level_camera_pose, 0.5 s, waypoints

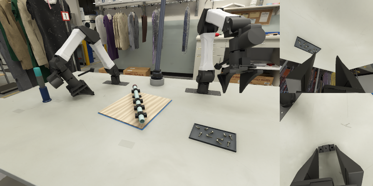R -322 363 866, 39 90 21, 47 0 -88, 53. L 365 255 563, -3 91 -42, 100 0 -6, 61. Camera 381, -2 41 91, 100 4 0
R419591467539590521547500412053 L591564391497591458600500494061

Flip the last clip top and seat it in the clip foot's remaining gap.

R420591467539590521547500412063
